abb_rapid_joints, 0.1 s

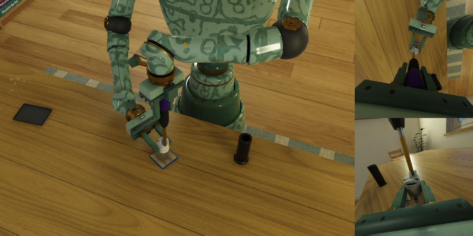R joints 17 18 -41 71 -58 35 -124, 471 -17 64, 49 86 -14, 87 -50 0, 35. L joints 88 10 -90 81 117 -105 -12, 482 -2 247, 0 -2 -100, -90 44 -1, 35. Torso joints 385. Base. Camera 1075 285 989, -60 -25 -76, -37 93 -1
T_ROB_R: MoveAbsJ [17.5,18.4,-40.9,71.2,-57.6,35.4,-124.1], vmax, fine, tool0;
T_ROB_R: g_MoveTo 35.5;
T_ROB_L: MoveAbsJ [88.2,9.6,-90.0,80.7,116.9,-105.0,-11.7], vmax, fine, tool0;
T_ROB_L: g_MoveTo 34.6;
Set_torso [385.3];
Set_base [0.0,0.0,0.0];

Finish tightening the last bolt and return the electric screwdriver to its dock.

T_ROB_R: MoveAbsJ [17.5,18.3,-40.8,71.0,-57.5,35.3,-124.2], vmax, fine, tool0;
T_ROB_R: g_MoveTo 33.0;
T_ROB_L: MoveAbsJ [88.0,9.4,-90.0,80.3,117.0,-105.0,-12.0], vmax, fine, tool0;
T_ROB_L: g_MoveTo 24.6;
